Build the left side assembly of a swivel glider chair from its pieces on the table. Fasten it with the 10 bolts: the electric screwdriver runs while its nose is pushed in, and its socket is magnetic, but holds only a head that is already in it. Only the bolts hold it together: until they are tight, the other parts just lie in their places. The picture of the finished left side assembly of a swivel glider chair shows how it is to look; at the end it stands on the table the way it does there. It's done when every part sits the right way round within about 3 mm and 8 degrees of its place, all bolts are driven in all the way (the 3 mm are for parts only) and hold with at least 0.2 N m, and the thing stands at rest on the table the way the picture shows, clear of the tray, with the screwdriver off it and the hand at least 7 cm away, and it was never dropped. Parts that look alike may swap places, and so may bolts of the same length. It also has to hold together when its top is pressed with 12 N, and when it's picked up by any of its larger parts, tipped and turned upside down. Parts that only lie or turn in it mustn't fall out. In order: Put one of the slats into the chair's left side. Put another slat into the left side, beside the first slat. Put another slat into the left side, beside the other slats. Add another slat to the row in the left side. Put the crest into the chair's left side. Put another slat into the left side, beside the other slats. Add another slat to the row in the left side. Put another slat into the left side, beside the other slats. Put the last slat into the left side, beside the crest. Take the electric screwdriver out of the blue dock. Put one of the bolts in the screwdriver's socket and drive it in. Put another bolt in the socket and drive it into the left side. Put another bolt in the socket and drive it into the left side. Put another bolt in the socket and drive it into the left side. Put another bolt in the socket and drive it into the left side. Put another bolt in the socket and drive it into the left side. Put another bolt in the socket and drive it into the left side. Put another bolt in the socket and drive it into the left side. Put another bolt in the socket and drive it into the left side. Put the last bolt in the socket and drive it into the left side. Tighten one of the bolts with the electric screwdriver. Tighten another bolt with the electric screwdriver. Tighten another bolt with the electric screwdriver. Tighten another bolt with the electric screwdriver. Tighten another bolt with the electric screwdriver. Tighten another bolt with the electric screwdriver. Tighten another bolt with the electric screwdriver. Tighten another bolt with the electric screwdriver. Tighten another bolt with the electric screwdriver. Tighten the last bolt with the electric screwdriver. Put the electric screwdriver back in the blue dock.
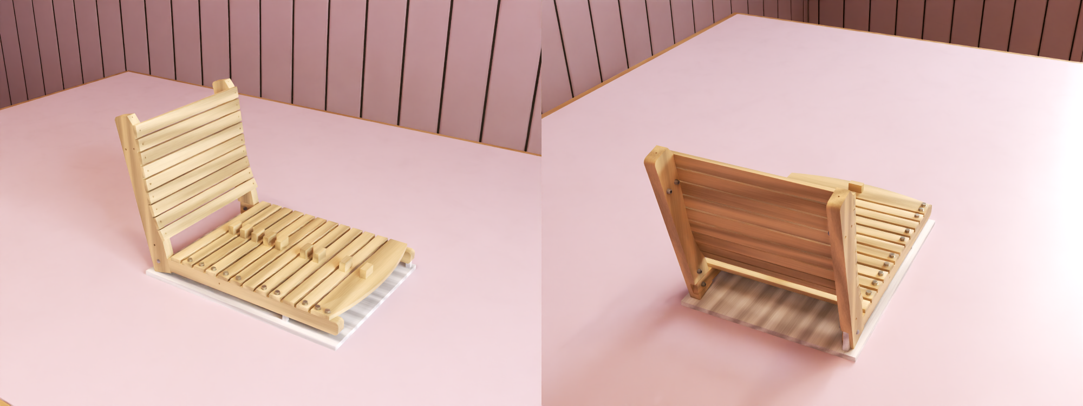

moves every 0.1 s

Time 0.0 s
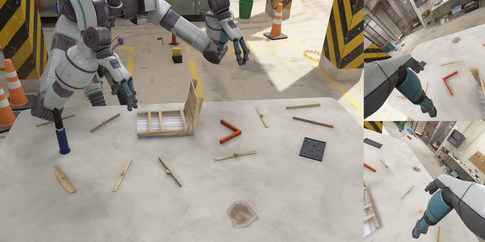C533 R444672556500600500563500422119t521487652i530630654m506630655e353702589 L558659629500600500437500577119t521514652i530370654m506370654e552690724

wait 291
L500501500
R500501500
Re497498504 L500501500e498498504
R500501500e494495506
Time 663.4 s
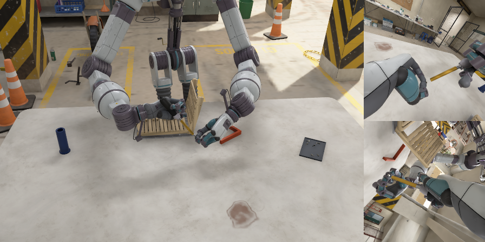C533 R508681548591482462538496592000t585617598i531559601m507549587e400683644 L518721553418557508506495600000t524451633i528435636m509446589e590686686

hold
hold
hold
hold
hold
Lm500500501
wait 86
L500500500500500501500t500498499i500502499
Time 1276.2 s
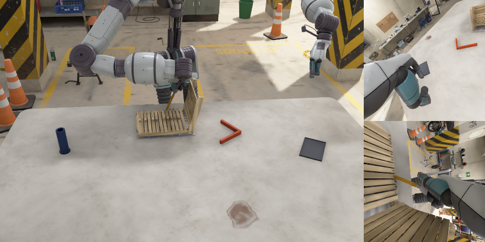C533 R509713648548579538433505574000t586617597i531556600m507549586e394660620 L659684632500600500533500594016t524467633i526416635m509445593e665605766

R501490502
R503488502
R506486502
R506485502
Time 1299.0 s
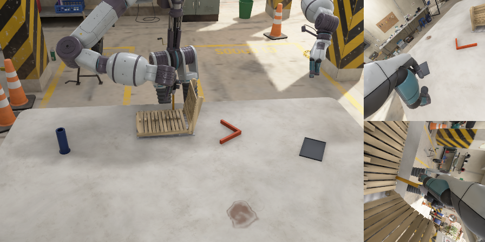C533 R506706645574547548438522575000t586617597i531556600m507549586e378653628 L659685632500600500533500594016t524467633i526416635m509445593e665605766

hold
hold
hold
hold
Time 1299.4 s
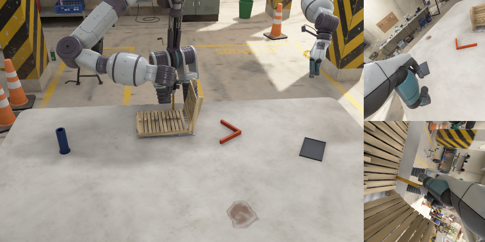C533 R506706645574547548438522575000t586617598i531556600m507549586e379653628 L659685632500600500533500594016t524467633i526416635m509445593e665605766

hold
hold
hold
hold
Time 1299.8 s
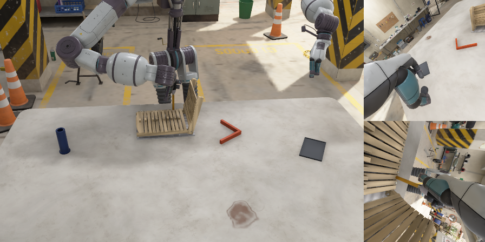C533 R506706645574547548438522575000t586617598i531556600m507549586e378653628 L659684632500600500533500594016t524467633i526416635m509445593e665605766

hold
hold
hold
hold
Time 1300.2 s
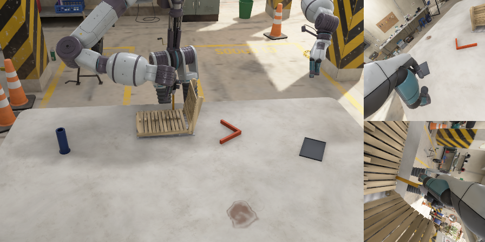C533 R506706645574547548438522575000t586617598i531556600m507549586e378653628 L659684632500600500533500594016t524467633i526416635m509445593e665605766

hold
hold
hold
hold
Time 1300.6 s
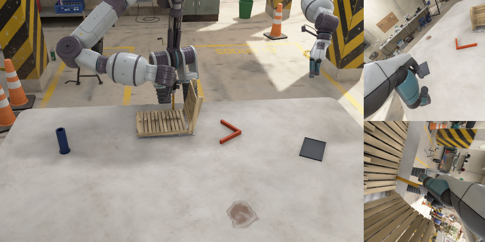C533 R506706645574547548438522575000t586617598i531556600m507549586e378653628 L659684632500600500533500594016t524467633i526416635m509445593e665605766

hold
hold
hold
hold
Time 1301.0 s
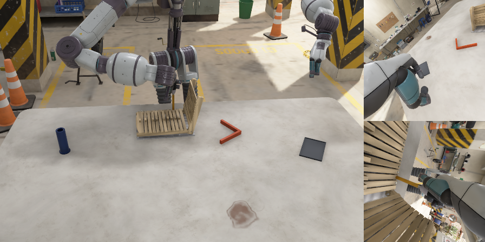C533 R506706645574547548438522575000t586617598i531556600m507549586e378653628 L659684632500600500533500594016t524467633i526416635m509445593e665605766

hold
hold
hold
hold
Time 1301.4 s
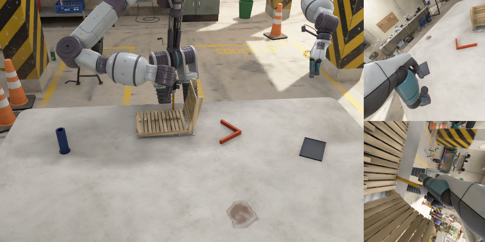C533 R506706645574547548438522575000t586617598i531556600m507549586e378653628 L659684632500600500533500594016t524467633i526416635m509445593e665605766

hold
hold
hold
hold
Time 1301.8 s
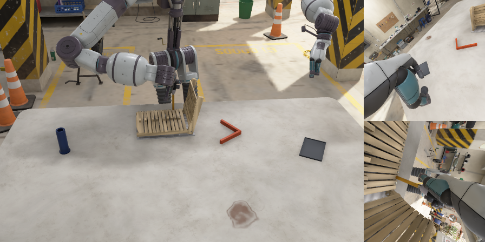C533 R506706645574547548438522575000t586617598i531556600m507549586e378653628 L659684632500600500533500594016t524467633i526416635m509445593e665605766

hold
R500502500
R500499500
R500497498502500500500
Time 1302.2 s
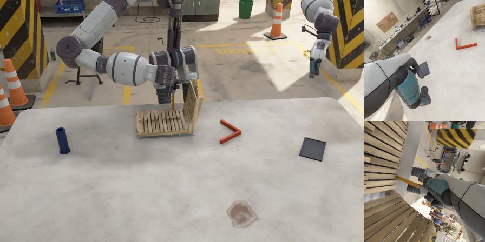C533 R506705645574547548438522575000t586617598i531556600m507549586e378653628 L659684632500600500533500594016t524467633i526416635m509445593e665605766

R502498493506500502500
R504500488511501504500
R505501484514500505500
R506502483515500506500
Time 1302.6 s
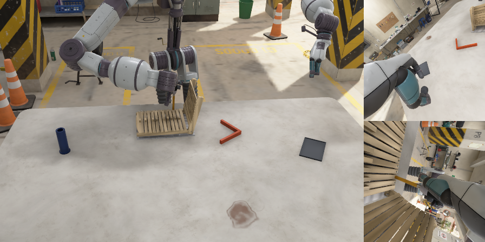C533 R508704641572543554438508578000t586617597i531556600m507549586e384657626 L659684632500600500533500594016t524467633i526416635m509445593e665605766

R506504484515500506500
R507505484515500506500
R507505483515500506500
R506503485513500505500
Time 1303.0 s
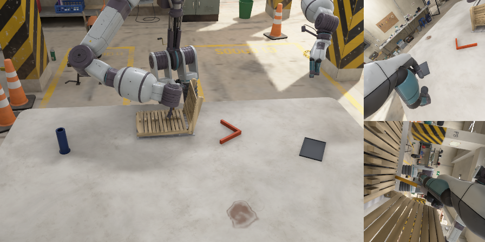C533 R510705634569537563438485577000t586617597i531556600m507549586e393662623 L659684632500600500533500594016t524467633i526416635m509445593e665605766

R503500491507500503500
R501494496
R501490498
R501488500498500500500
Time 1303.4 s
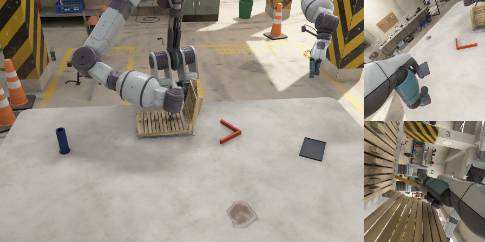C533 R511704632568534565438479576000t586617597i531556600m507549586e396663622 L659684632500600500533500594016t524467633i526416635m509445593e665605766

R500488503495500498500
R498489507491500496500
R497492513486500495500
R496495518483500494500
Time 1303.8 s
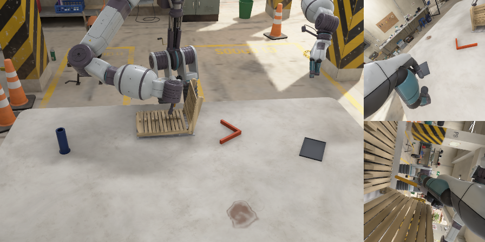C533 R511699635570539560438492578000t586617597i531556600m507549586e391659622 L659685632500600500533500594016t524467633i526416635m509445593e665605766

R494496520483500494500
R494497519484500494500
R496499518485500495500
R499502516488500496500
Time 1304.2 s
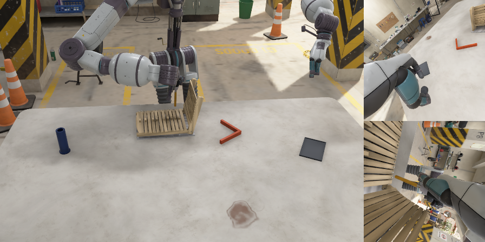C533 R509699643574545550438517577000t586617597i531556600m507549586e382654626 L658684632500600500533500594016t524467633i526416635m509445593e665605766

R503505511493500498500
R504507506
R503507502
R501505500
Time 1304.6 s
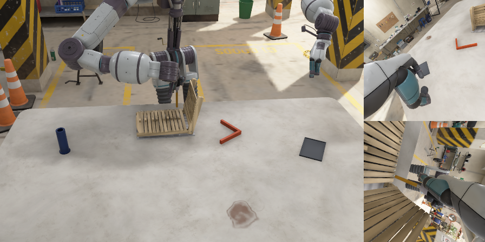C533 R511701646575546547438523575000t586617597i531556600m507549586e381655627 L659684632500600500533500594016t524467633i526416635m509445593e665605766

R500503499
R499502500
hold
R500500500
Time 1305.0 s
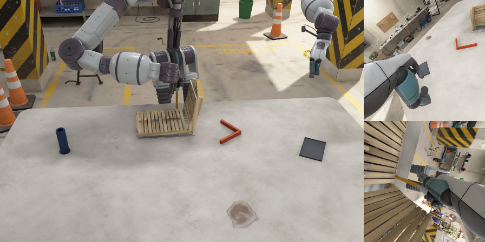C533 R511703646575546547438523575000t586617597i531556600m507549586e381655627 L659684632500600500533500594016t524467633i526416635m509445593e665605766

hold
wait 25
R500500501
R500502502
hold
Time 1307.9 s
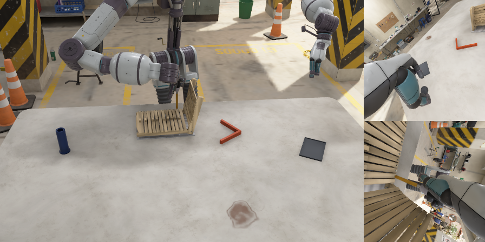C533 R511703646575546547438523575000t586617597i531556600m507549586e382655627 L659684632500600500533500594016t524467633i526416635m509445593e665605766

R500502500
R500501500
R499500501
R499500501
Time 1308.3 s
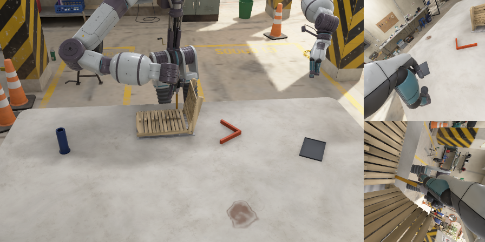C533 R511704646575547547438523575000t586617597i531556600m507549587e381656627 L659684632500600500533500594016t524467633i526416635m509445593e665605766

hold
hold
R500500500
R500501500
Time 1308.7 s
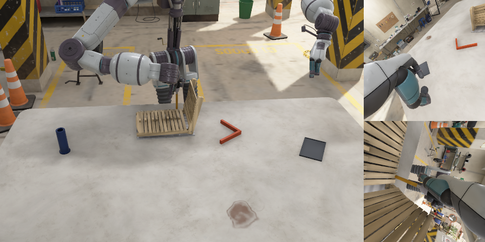C533 R511704646575547547438523575000t586617597i531556600m507549586e381656627 L659684632500600500533500594016t524467633i526416635m509445593e665605766

R500502500
R500503500
R500504500
R500504500
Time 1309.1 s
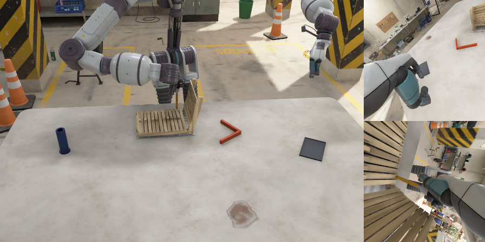C533 R511705646575547547438523575000t586617597i531556600m507549586e382656627 L659685632500600500533500594016t524467633i526416635m509445593e665605766

R500505500
hold
R500503500
R500503500
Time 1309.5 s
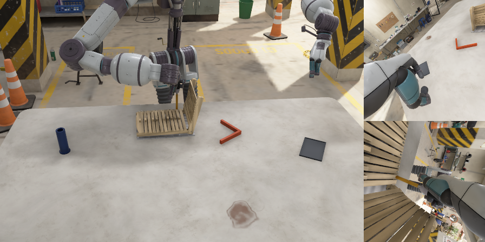C533 R511705646574548547438523575000t586617597i531556600m507549586e382656627 L659685632500600500533500594016t524467633i526416635m509445593e665605766

hold
R499502500
hold
hold
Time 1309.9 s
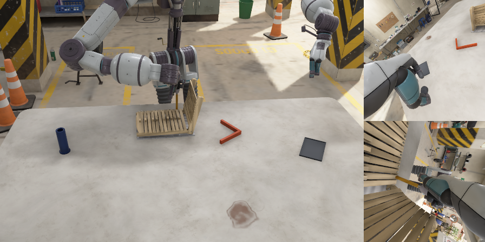C533 R511705646574548547438523575000t586617597i531556600m507549586e382656627 L659685632500600500533500594016t524467633i526416635m509445593e665605766

R500503500
hold
R499503500
hold
